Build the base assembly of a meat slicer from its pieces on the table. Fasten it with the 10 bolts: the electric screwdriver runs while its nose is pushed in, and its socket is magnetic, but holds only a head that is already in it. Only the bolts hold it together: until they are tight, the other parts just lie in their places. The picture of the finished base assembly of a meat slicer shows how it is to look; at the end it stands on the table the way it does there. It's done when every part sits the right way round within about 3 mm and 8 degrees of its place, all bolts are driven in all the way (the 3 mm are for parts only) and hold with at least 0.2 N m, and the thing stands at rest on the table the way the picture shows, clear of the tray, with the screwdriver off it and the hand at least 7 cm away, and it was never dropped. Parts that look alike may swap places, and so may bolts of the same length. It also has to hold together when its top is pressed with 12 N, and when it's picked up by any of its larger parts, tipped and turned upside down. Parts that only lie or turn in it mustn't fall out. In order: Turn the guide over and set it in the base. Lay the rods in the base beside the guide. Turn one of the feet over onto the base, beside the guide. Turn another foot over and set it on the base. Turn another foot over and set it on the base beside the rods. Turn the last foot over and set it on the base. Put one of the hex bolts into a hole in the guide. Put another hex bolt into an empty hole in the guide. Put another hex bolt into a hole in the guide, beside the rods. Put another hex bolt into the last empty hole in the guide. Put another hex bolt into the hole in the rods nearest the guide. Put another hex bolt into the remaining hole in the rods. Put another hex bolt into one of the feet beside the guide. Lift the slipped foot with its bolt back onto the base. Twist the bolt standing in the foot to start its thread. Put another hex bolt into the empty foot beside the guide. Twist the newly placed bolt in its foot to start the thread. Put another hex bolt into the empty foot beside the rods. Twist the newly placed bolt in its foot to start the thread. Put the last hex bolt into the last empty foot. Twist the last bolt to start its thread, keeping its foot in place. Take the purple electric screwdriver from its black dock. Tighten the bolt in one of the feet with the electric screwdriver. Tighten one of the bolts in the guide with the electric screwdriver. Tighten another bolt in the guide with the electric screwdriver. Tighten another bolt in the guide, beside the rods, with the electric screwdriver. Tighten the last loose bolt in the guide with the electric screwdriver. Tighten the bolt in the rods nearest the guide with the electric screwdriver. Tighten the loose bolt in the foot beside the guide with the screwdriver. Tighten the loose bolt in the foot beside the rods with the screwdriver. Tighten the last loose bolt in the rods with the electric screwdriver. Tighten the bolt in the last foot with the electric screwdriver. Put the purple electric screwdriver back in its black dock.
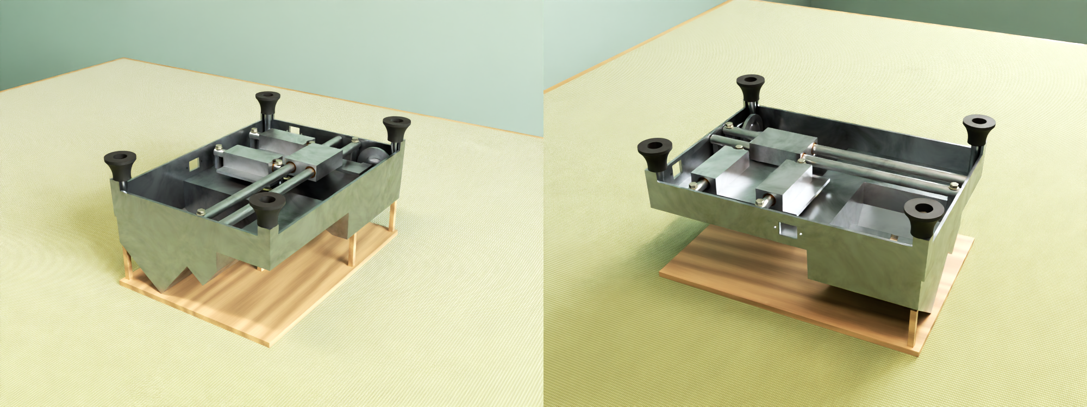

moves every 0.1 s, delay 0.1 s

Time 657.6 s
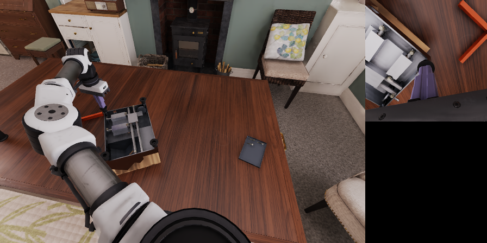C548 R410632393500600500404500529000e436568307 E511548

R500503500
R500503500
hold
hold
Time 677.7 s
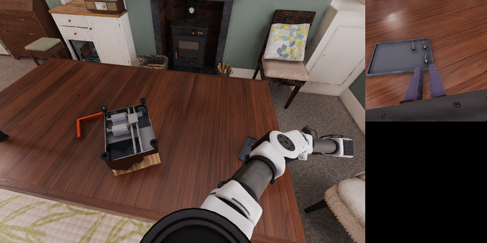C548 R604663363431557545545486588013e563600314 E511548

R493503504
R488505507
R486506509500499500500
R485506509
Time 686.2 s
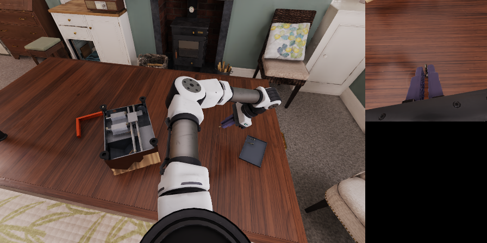C548 R542648381444582510499487599008e497572339 E511548

R454489511499489492500
R453489513499490492500
R453488513500490491500
R454488512500490491500
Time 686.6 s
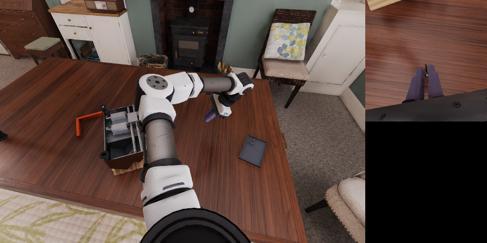C548 R520642387456590501480489597008e478569335 E511548

R455488513501490491500
R457487514501490491500
R457487514501490491500
R456487514501490492500
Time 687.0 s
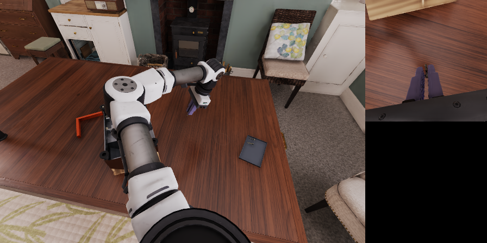C548 R501637392469595497465492593008e463567329 E511548

R455487514502490492500
R454487514502490491500
R455488514502490491500
R455488514503490492500
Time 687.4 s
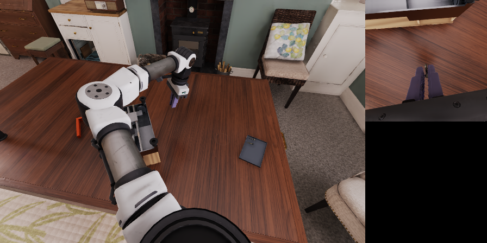C548 R484632398480598495452494587008e453567322 E511548

R456488515503491492500
R455487515503491491500
R456488514503491492500
R458489514504491493500
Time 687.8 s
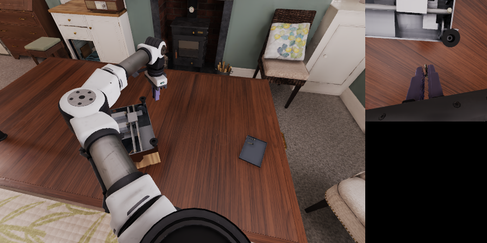C548 R465627404493600498440498580008e447567318 E511548

R466494512504493494500
R474499509503494495500
R484502505
R493503502
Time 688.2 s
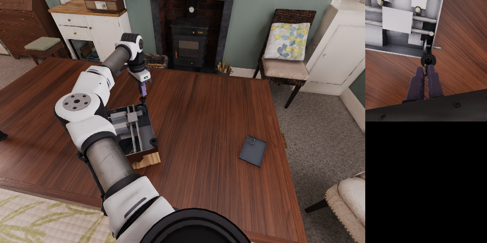C548 R453625407501600501433499574008e446569317 E511548

R498503500500500500500
hold
hold
hold
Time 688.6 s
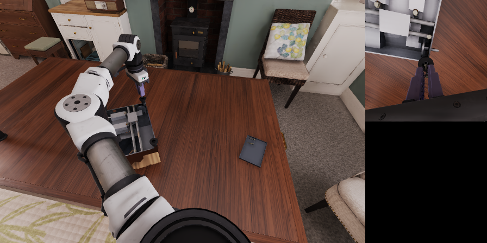C548 R453626408501600501433499574008e446569317 E511548

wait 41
R500501500
R501503500
R501504500
R500505500
R499505500
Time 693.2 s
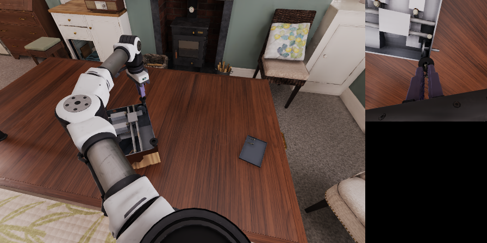C548 R453627408501600501433499574008e446570317 E511548

R500505500
R500504501
R500503501
R500502501501500499500
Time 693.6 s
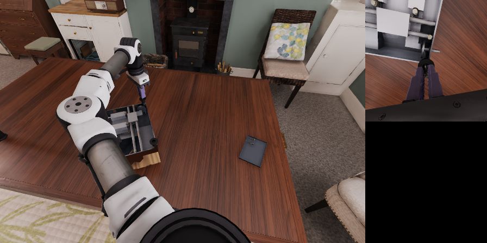C548 R453629408501600501433499574008e446571318 E511548

R501501500502500498500
R501500499502500498500
R500500499502500498500
R500500500502500497500
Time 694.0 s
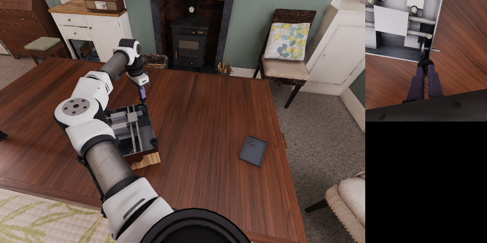C548 R453630408503600504433499574008e444571316 E511548

R500500500502500497500
R499501500503500497500
R499501500504500496500
R499501500506500493500
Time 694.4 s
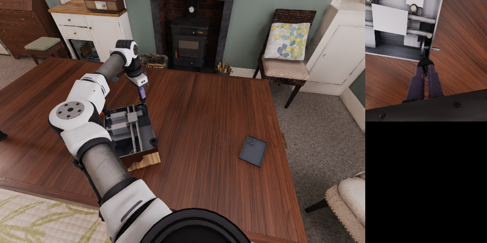C548 R453630408508599509433499574008e441573313 E511548

R499501499508500491500
R499501498509500489500
R499501498510500488500
R497501498511500488500
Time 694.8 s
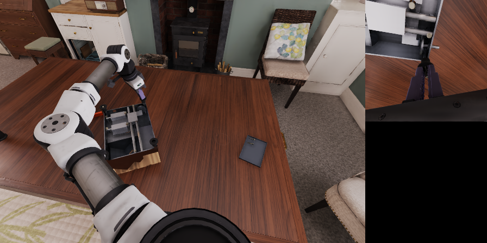C548 R453630407521596519433500574008e434578305 E511548

R498501498510500489500
R499500498508500491500
R500500499505500494500
R500500499
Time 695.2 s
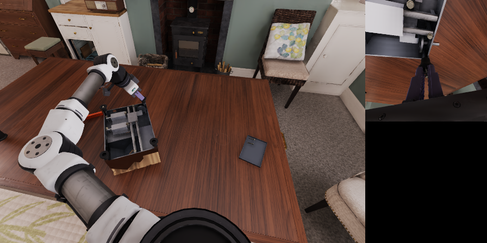C548 R452631406534588532433499574008e429584298 E511548

R500500499501500499500
hold
R500500500
hold
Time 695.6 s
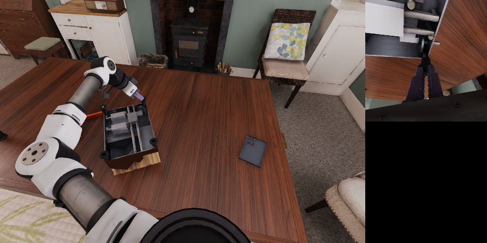C548 R452631406536587533433499574008e429585297 E511548

hold
hold
hold
hold
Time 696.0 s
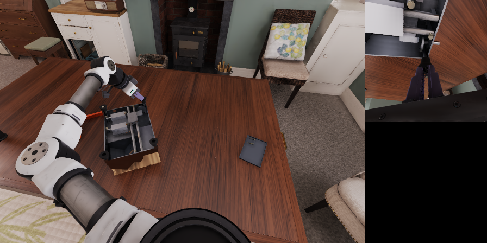C548 R452631406536587533433500574008e429585297 E511548

hold
hold
hold
hold
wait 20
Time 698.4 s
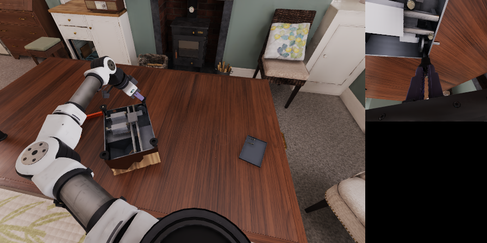C548 R452631406536587533433500574008e429585297 E511548

hold
hold
hold
hold
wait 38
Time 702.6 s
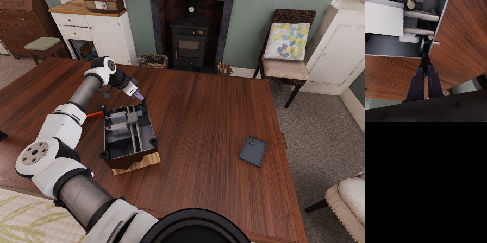C548 R452631406536587533433500574008e429585297 E511548

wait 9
R500500501
R500501501
hold
hold
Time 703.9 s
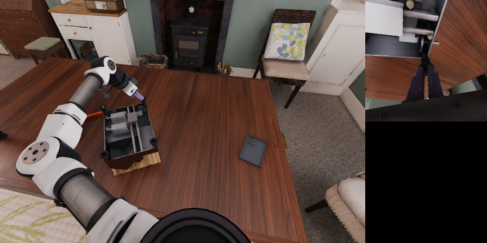C548 R452631406536587533433500574008e429585297 E511548

hold
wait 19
R500500500500500500515
R500500500500500500504
hold
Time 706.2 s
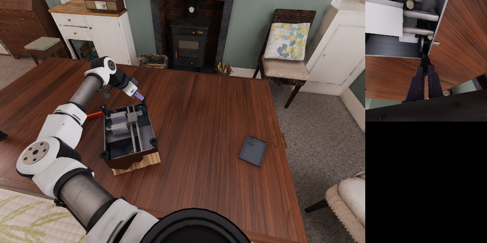C548 R452631406536587533433500574016e429585297 E511548

hold
hold
hold
hold
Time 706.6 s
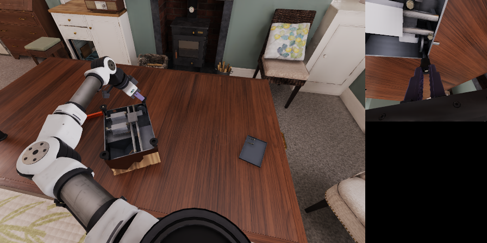C548 R452631406536587533433500574012e429585297 E511548

hold
hold
hold
hold
